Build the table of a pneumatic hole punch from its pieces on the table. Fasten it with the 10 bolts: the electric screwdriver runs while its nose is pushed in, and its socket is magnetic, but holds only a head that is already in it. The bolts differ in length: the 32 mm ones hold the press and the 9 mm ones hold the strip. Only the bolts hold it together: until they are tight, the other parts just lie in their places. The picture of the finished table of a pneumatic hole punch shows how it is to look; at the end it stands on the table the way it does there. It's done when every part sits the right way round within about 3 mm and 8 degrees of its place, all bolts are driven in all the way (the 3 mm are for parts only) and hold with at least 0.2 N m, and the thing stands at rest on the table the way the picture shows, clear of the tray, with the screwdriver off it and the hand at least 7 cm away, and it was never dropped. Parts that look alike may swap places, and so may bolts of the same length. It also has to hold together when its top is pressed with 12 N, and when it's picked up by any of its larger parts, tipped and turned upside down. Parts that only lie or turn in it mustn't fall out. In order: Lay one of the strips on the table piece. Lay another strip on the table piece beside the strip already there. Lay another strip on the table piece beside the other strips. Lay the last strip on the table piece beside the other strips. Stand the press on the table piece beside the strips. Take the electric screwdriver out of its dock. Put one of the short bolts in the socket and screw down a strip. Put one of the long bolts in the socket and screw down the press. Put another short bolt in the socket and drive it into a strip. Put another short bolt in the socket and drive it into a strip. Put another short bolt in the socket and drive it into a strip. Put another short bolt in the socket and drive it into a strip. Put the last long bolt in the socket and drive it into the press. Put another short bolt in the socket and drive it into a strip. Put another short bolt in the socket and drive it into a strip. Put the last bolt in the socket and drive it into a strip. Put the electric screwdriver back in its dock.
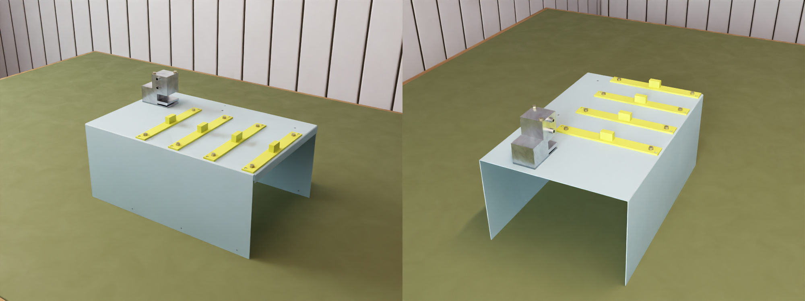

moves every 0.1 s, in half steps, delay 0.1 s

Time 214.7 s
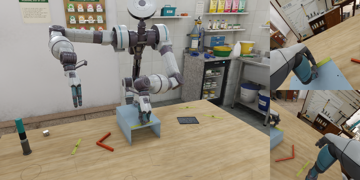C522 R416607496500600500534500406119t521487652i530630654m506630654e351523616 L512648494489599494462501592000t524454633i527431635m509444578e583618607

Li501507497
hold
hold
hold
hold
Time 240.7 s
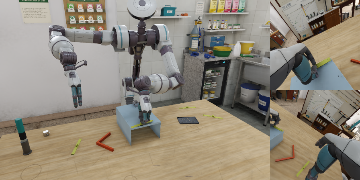C522 R416607496500600500534500406119t521487652i530630654m506630654e351523616 L512647494487599494463501593000t524454633i527431636m509444578e584618608

L500502502498504506500
L500502502498504506500
hold
L500502502500502502500
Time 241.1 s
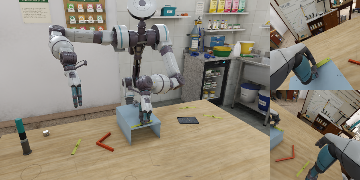C522 R416607496500600500534500406119t521487652i530630654m506630654e351523616 L512647494483598493465501594000t524454633i527431636m509444578e586620610

Lt500492496
hold
hold
hold
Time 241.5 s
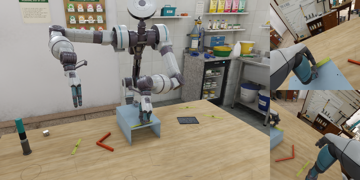C522 R416607496500600500534500406119t521487652i530630654m506630654e351523616 L512647494482598493466500594000t524454634i527431635m509444578e586620610

hold
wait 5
L500502500
hold
L500502500
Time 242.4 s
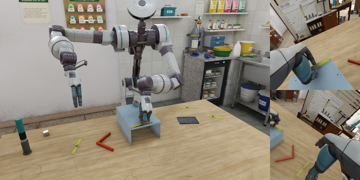C522 R416607496500600500534500406119t521487652i530630654m506630654e351523616 L512647494482598493466500594000t524454634i527431635m509444578e586620610

hold
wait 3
Le477518513
hold
hold
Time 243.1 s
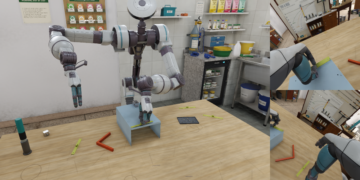C522 R416607496500600500534500406119t521487652i530630654m506630654e351523616 L512647494482598493466501594000t524454634i527431635m509444578e585621611

L500500498
L502502498t501491495
hold
L500500502
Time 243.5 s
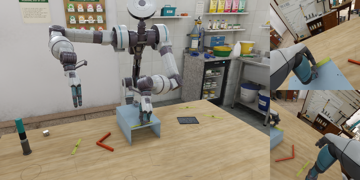C522 R416607496500600500534500406119t521487652i530630654m506630654e351523616 L512648494482598493466500594000t524454634i527431635m509444578e583622612

L500500506
hold
L500502502i501506498
L500502498
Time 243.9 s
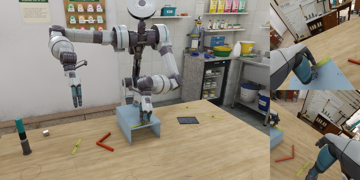C522 R416607496500600500534500406119t521487652i530630654m506630655e351523616 L512648495482598493466501594000t524454634i527431635m509444578e584623612

L500502496
hold
L498500500
L496500502
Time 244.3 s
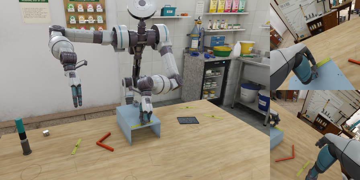C522 R416607496500600500534500406119t521487652i530630654m506630654e351523616 L512648494482598493466500594000t524454634i527431636m509444578e583623612

hold
L496500502
hold
L500502500
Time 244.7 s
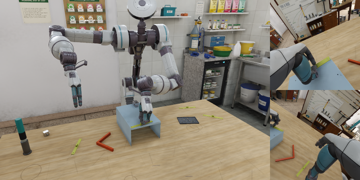C522 R416607496500600500534500406119t521487652i530630654m506630655e351523616 L512648494482598493465500594000t524454634i527431636m509444578e583623612

L500502496
hold
Li501507496
L500502502
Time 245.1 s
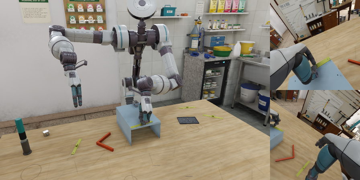C522 R416607496500600500534500406119t521487652i530630654m506630654e351523616 L512648494482598493466500594000t524454633i527431636m509444578e583623612

L500502504
L500502506
L500502502
L502502500t500492495
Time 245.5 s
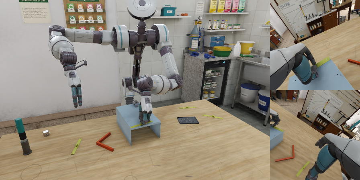C522 R416607496500600500534500406119t521487652i530630654m506630654e351523616 L512648494482598493465500594000t524454633i527430636m509444578e583623612

hold
hold
hold
hold
hold
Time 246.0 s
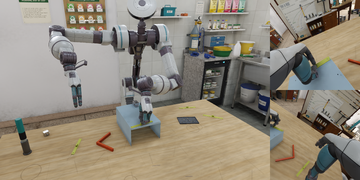C522 R416607496500600500534500406119t521487652i530630654m506630654e351523616 L512648494482598493465500594000t524454633i527430636m509444578e583623612

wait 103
Lt499492495
hold
hold
hold
hold
hold
hold
hold
hold
hold
hold
hold
hold
hold
hold
hold
hold
hold
hold
hold
hold
hold
hold
hold
hold
hold
hold
hold
hold
hold
hold
hold
hold
hold
hold
hold
hold
hold
hold
hold
hold
L500500500
hold
L500498500
L498494502
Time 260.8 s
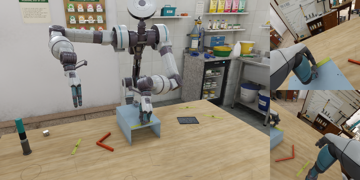C522 R416607496500600500534500406119t521487652i530630654m506630654e351523616 L512648494482598493465500594000t524454633i527430636m509444578e583623612

L498492502
L500494500
hold
hold
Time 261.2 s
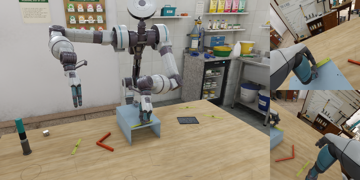C522 R416607496500600500534500406119t521487652i530630654m506630654e351523616 L512647494482598493466500594000t524454633i527430636m509444578e583623612

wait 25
Lt500492495
hold
hold
hold
hold
hold
hold
hold
hold
hold
hold
hold
hold
hold
hold
hold
hold
Li501507497
hold
hold
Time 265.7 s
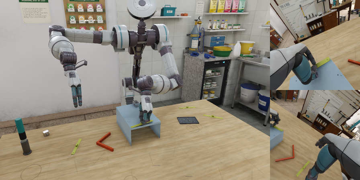C522 R416607496500600500534500406119t521487652i530630654m506630654e351523616 L512647494482598493466500594000t524454633i527430636m509444578e583623612

hold
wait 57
L500500500502502502500t500492496
L500502500502504504500
L500502500504506506500
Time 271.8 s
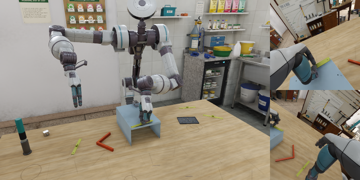C522 R416607496500600500534500406119t521487652i530630654m506630655e351523616 L512647494481598493466500594000t524454633i527430636m509444578e583623612

L500502500506506508500
L500500500506506508500
L500502500504506506500
L500502502502506504500
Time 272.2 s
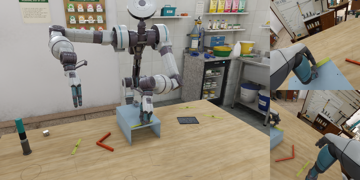C522 R416607496500600500534500406119t521487652i530630654m506630654e351523616 L512647494476597497469495595000t524454634i527431636m509444578e584622612

L498502502502504504500
Lt500491494
hold
Li501505498
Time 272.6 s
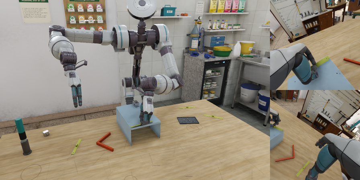C522 R416607496500600500534500406119t521487652i530630654m506630654e351523616 L512647495473596499472494596000t524454634i527432635m509444578e584623612

hold
hold
hold
hold
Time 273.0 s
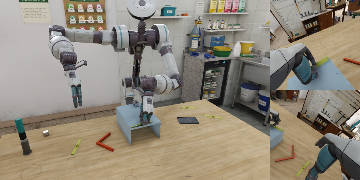C522 R416607496500600500534500406119t521487652i530630654m506630654e351523616 L512647495473596499472494596000t524454634i528432634m509444578e584623612

Li501505499
hold
Lt501491494
L500502500t501490494
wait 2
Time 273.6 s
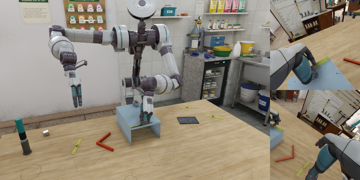C522 R416607496500600500534500406119t521487652i530630654m506630654e351523616 L512647494473596499472494596000t524454634i528432635m509444578e584623612

L500502500
Li500504499
Lt501490493
hold
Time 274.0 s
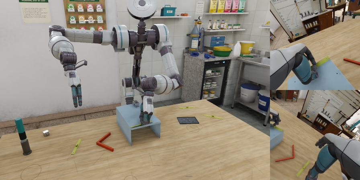C522 R416607496500600500534500406119t521487652i530630654m506630654e351523616 L512647494473596499472494596000t524454634i528432635m509444578e584623612

Le481514509
hold
L498502502i501506498
hold
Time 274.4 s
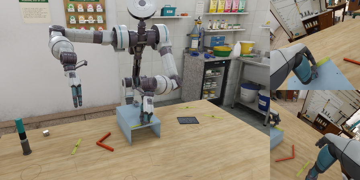C522 R416607496500600500534500406119t521487652i530630654m506630655e351523616 L512648494473596499472493596000t524453633i527430636m509444578e582625613

L500500498
hold
L500500502
Lt500492495
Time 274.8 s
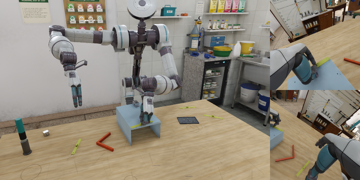C522 R416607496500600500534500406119t521487652i530630654m506630654e351523616 L512648494473596499472494596000t524453633i527429637m509444578e582624613

L500502506
hold
L500500500
hold
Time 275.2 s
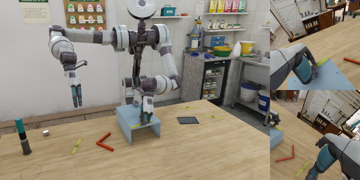C522 R416607496500600500534500406119t521487652i530630654m506630654e351523616 L512648495473596499472494596000t525453633i527429637m509444578e582625614

L500500496
hold
L498500500
L498500504
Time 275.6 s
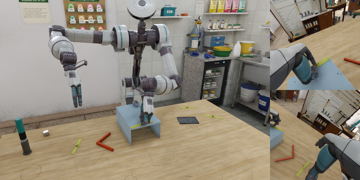C522 R416607496500600500534500406119t521487652i530630654m506630654e351523616 L512648494473596499472494596000t524453633i527429637m509444578e582625613

L496500506i501508496
L498502502
L498500498i502508496
L498500496
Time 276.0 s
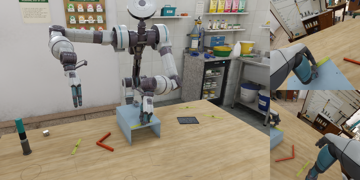C522 R416607496500600500534500406119t521487652i530630654m506630654e351523616 L512648495473596499472494596000t525453633i527429637m509444578e582625613

L498500496
hold
L500500502t500492496
L500502506
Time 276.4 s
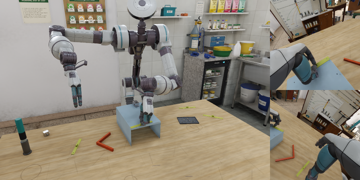C522 R416607496500600500534500406119t521487652i530630654m506630654e351523616 L512648494473596499472494596000t525453633i527429637m509444578e581624613

L500502506
hold
L502502500
hold
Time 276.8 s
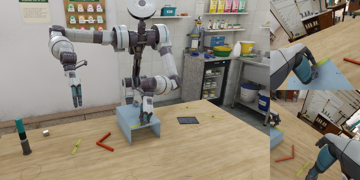C522 R416607496500600500534500406119t521487652i530630654m506630655e351523616 L512648495473596498472494596000t525453633i528429637m509444578e582625613

hold
hold
hold
hold
hold
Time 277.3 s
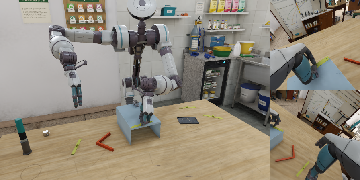C522 R416607496500600500534500406119t521487652i530630654m506630654e351523616 L512648494473596499472494596000t525453633i528429637m509444578e582625613

hold
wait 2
Li501509496
hold
hold
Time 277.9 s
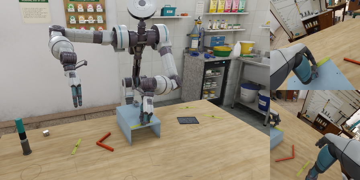C522 R416607496500600500534500406119t521487652i530630654m506630654e351523616 L512648494474596499472494596000t525453633i527429637m509444578e582625613

hold
Li502509495
hold
hold
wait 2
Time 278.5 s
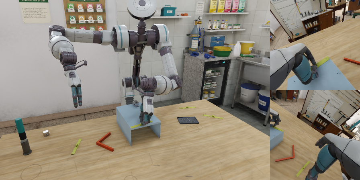C522 R416607496500600500534500406119t521487652i530630654m506630654e351523616 L512648494474596499472494596000t525453633i527429637m509444578e582625613

Lt499493496
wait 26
Lt499493497
hold
hold
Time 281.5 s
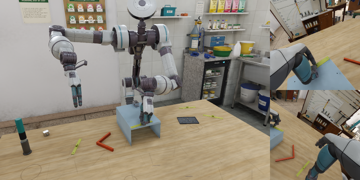C522 R416607496500600500534500406119t521487652i530630654m506630654e351523616 L512648494474596499472494596000t525454633i527429637m509444578e582625613

Li502509495
hold
hold
hold
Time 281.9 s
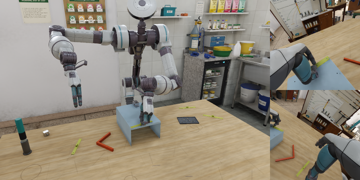C522 R416607496500600500534500406119t521487652i530630654m506630654e351523616 L512648494474596499472494596000t524454634i528430636m509444578e582625613

hold
hold
Lt499492496
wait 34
Li501508496
hold
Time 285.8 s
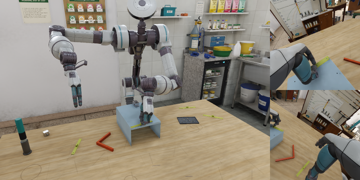C522 R416607496500600500534500406119t521487652i530630654m506630654e351523616 L512648495473596499472494596000t524454634i528430636m509444578e582625613

hold
Lt500492496
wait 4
L500500500
L500496500
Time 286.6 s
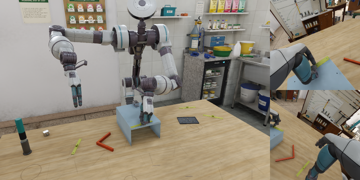C522 R416607496500600500534500406119t521487652i530630654m506630654e351523616 L512648495473596499472494596000t524454634i527430636m509444578e582625613

L500494500
Lt500492495
L500496500
L500498500
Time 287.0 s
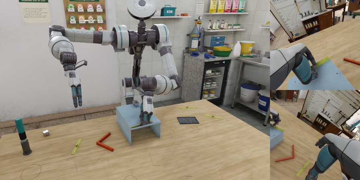C522 R416607496500600500534500406119t521487652i530630654m506630654e351523616 L512647494473596499472494596000t524454634i528432635m509444578e582625613

Li501506498
hold
hold
Li501505498
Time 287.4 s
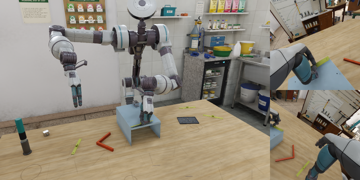C522 R416607496500600500534500406119t521487652i530630654m506630654e351523616 L512647494473596499472494596000t524455634i528432635m509444578e582624613

hold
hold
Lt501491494
hold
Li500505498
